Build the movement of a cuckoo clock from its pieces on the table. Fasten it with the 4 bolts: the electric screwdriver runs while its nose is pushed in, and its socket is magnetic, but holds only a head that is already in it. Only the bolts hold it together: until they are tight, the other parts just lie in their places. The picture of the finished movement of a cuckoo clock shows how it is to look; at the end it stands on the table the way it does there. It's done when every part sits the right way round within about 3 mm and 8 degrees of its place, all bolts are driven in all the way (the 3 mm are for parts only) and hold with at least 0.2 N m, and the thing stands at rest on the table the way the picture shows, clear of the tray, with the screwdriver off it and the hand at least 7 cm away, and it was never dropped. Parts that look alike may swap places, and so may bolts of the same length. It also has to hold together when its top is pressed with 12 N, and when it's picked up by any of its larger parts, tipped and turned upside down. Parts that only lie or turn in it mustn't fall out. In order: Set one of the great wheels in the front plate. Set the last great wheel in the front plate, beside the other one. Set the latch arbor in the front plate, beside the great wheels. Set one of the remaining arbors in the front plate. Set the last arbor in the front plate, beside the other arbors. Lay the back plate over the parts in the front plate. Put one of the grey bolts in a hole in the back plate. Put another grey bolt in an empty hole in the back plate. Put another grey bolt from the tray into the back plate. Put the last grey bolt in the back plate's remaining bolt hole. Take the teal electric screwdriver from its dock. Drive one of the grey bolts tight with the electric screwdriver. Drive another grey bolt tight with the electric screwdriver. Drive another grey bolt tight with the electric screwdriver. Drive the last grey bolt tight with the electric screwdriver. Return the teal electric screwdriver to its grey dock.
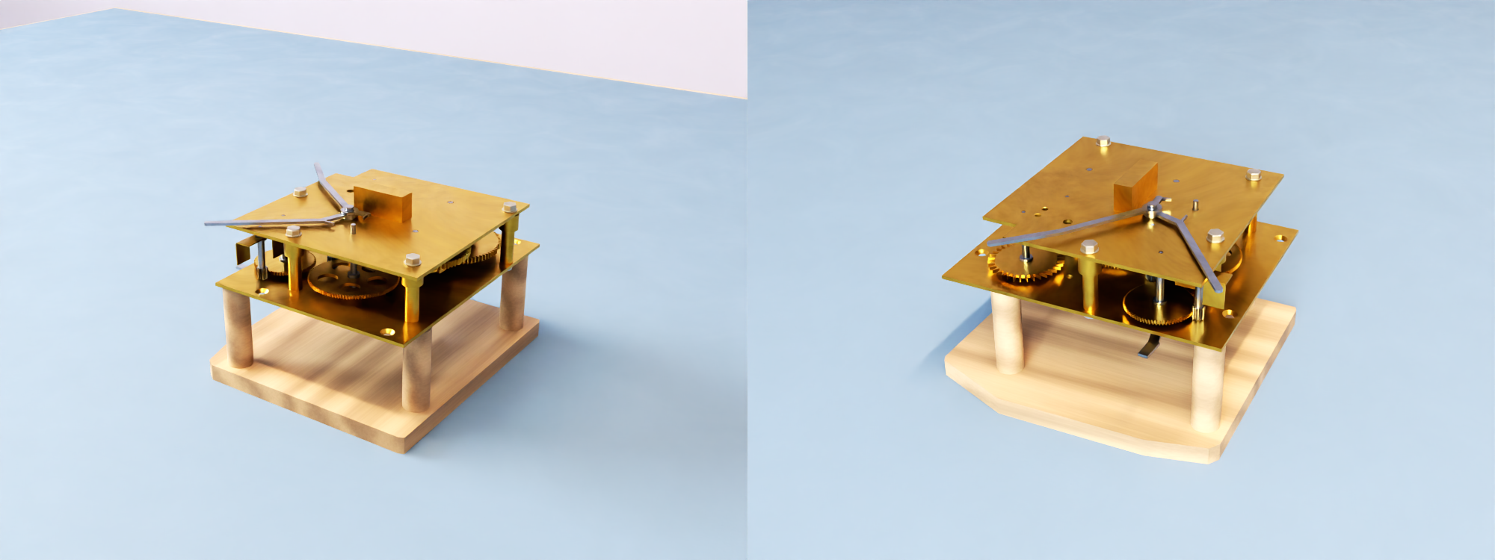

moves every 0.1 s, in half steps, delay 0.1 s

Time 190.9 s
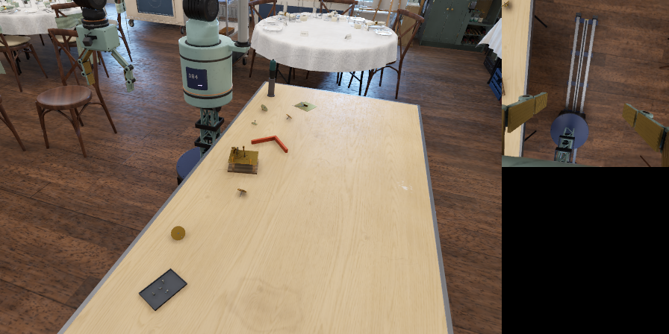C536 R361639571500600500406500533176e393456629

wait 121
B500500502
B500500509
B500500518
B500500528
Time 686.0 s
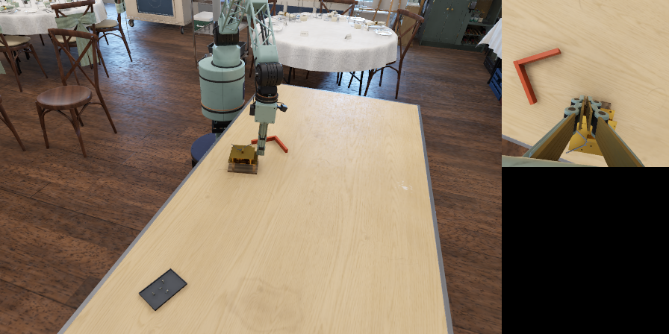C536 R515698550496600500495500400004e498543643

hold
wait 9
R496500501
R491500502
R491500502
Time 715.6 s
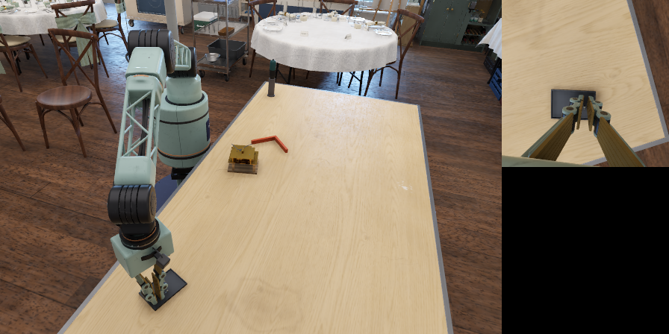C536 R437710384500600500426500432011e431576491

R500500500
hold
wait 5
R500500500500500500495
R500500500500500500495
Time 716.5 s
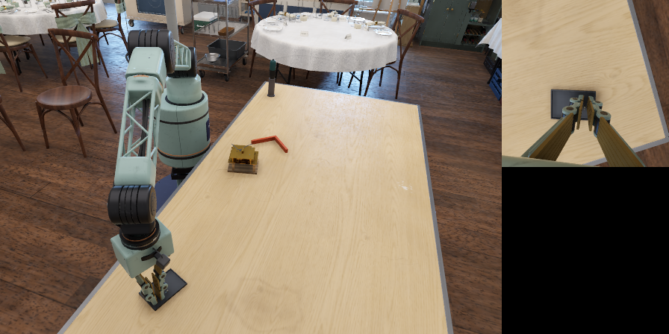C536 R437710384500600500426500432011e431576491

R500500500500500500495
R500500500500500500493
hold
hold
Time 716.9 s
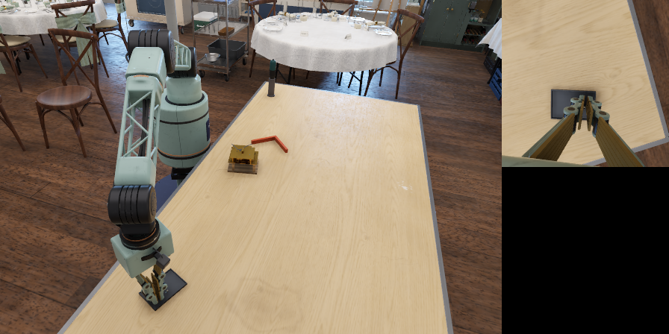C536 R437709384500600500426500432006e431576491

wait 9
R500494500
R500474500
R500454500
R500448500
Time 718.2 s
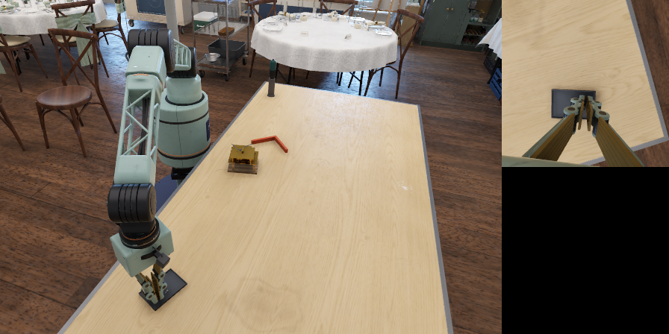C536 R437706384500600500426500432006e431573492

R500458500
R500478500
hold
R500504500
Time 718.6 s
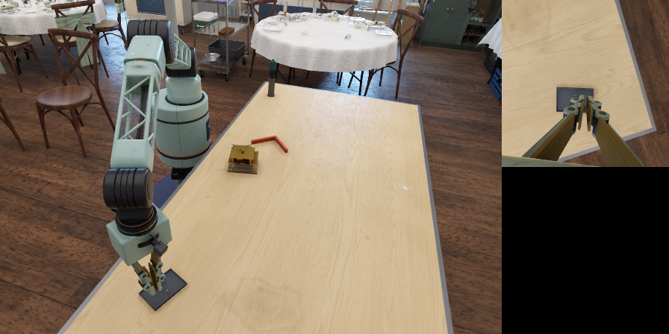C536 R437698384500600500426500432006e431570494

hold
hold
B501503500
B504510500
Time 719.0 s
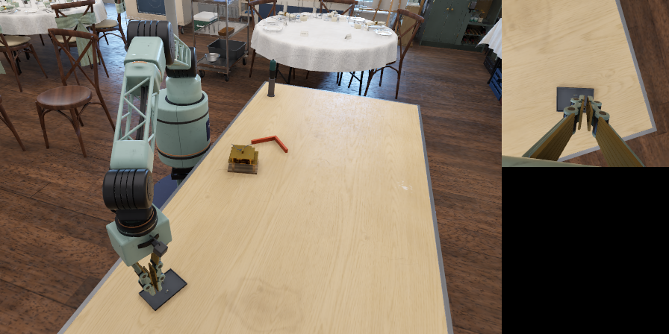C536 R437699384500600500426500432006e431570494

B509519500
B514529500
B517538500
B520546500
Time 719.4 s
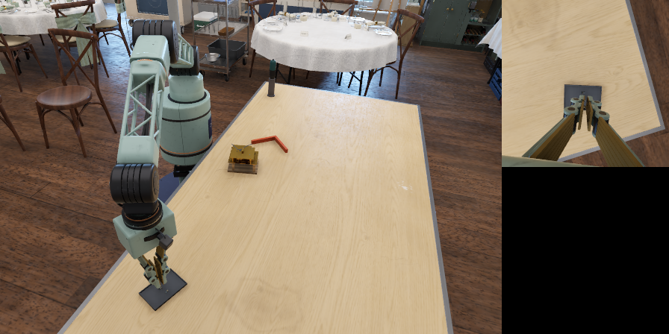C536 R440699394500600501426501433006e435571505

B523552500
R501498502498500501500 B525556500
B526560500
B527561499
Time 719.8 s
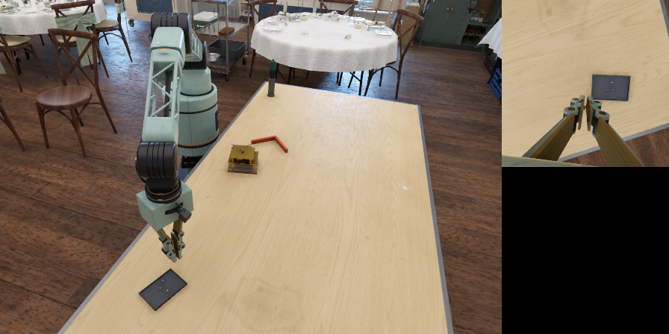C536 R449698418500600500426500432006e444570531

B527560499
B526559500
B525556500
B523551500
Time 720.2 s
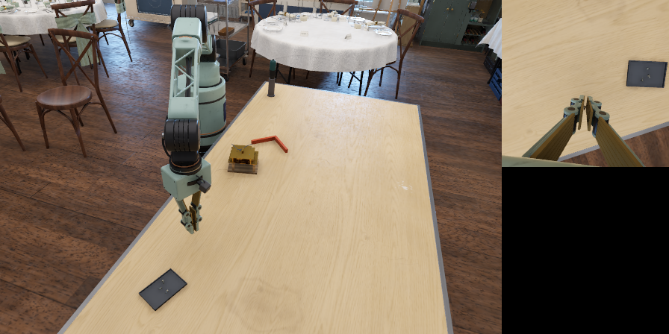C536 R458698445500600500426499433006e453570558

B520545500
B516537500
B513529500
R499502498502500499500 B509519500
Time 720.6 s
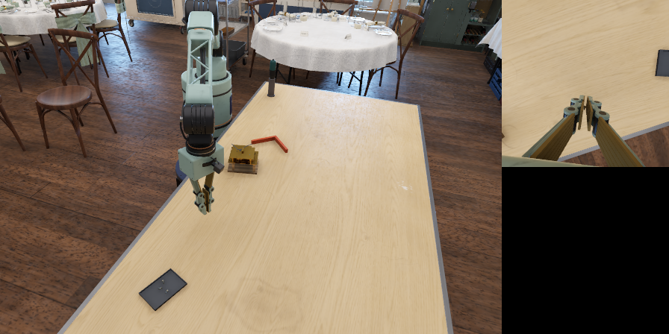C536 R465698464499600499426499433006e460569575

B504510500
hold
hold
R500500500
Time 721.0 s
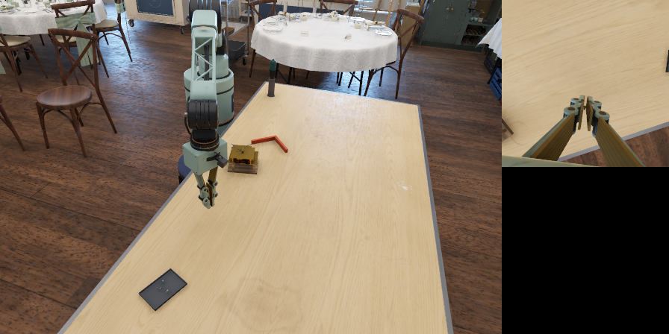C536 R466699468500600500426500433006e460570577

hold
hold
hold
hold
hold
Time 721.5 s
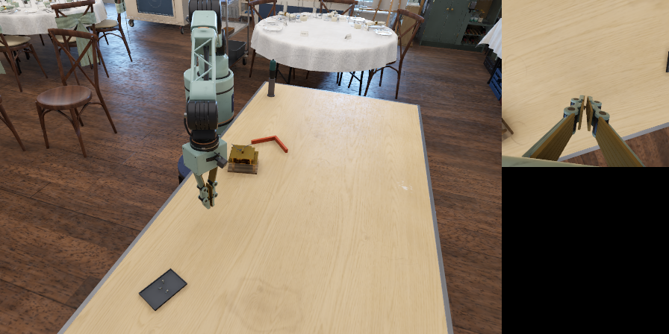C536 R466699468500600500426500433006e460570577

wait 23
R500498500
R503478503500498497500
R506452508502494496500
R515426524504486486500
R525418539506478476500
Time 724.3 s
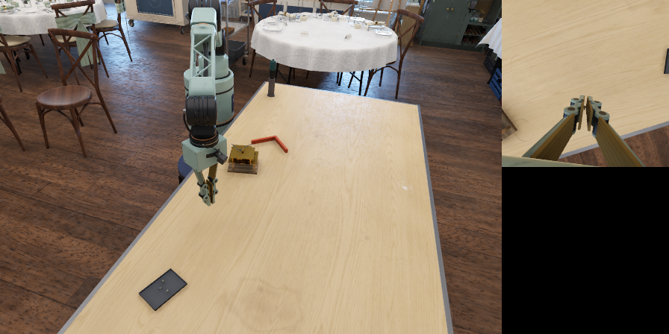C536 R467692469502600500429502430006e459564580

R536422559506472466500
R549438574506468461500
R555460584502466456500
R557476590498468454500
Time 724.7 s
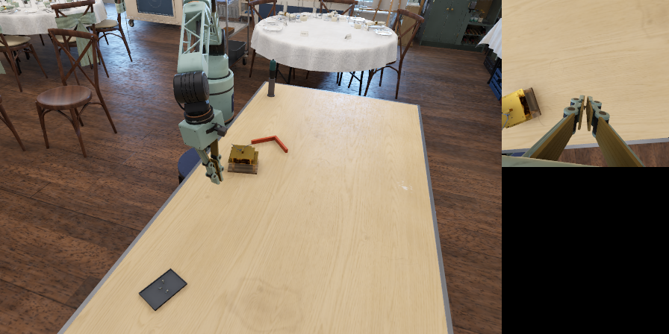C536 R476677483524597504448517416006e453547590

R559490592494472455500
R560494593490474456500
R560498593485478460500
R557498593480484464500
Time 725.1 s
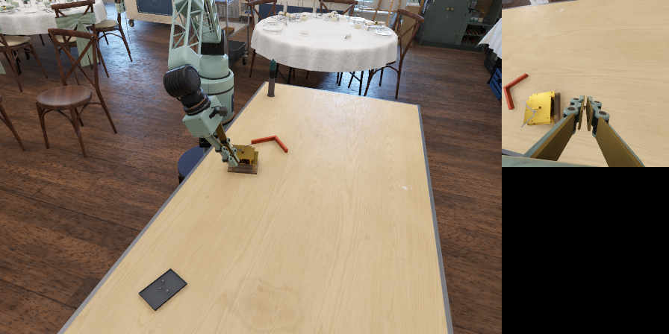C536 R490675503551586504472521406006e449534599

R557502593480488473500
R557506593479490478500
R555512587483494486500
R550520578485496492500
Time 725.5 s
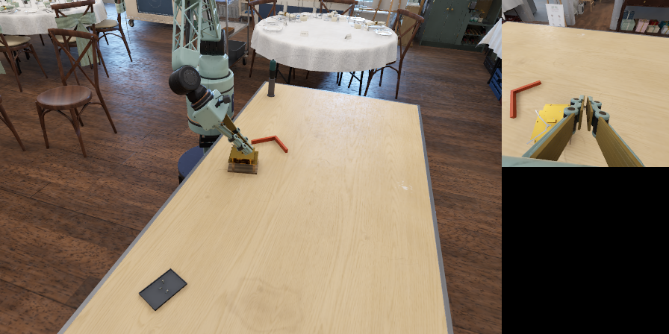C536 R503676523566575494482508402006e449523609

R540524563491496495500
R530524548495496497500
R516514526
R508506509
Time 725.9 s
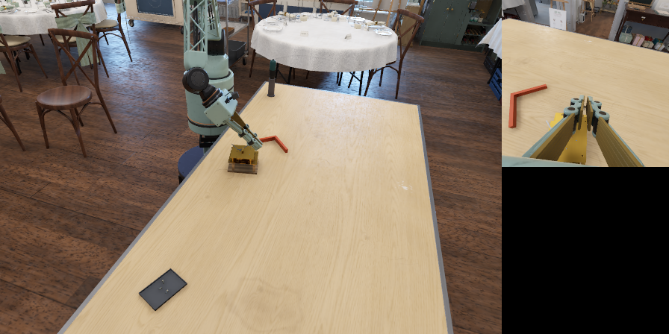C536 R511680535569572489483500401006e452521611

hold
R500500500
hold
hold
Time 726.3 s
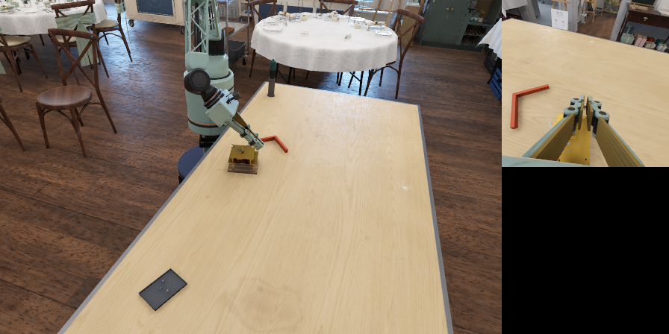C536 R511681535569572490484501401006e452521611

hold
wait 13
R494500499499500496500
R476500494497500484500
R458502488495500473500
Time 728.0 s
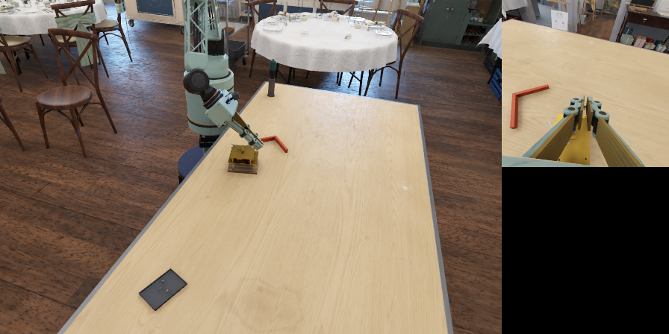C536 R509680535571569489484501401006e449522609

R453512484494500461500
R460524486493500457500
R475538489495500463500
R492540496498502476500
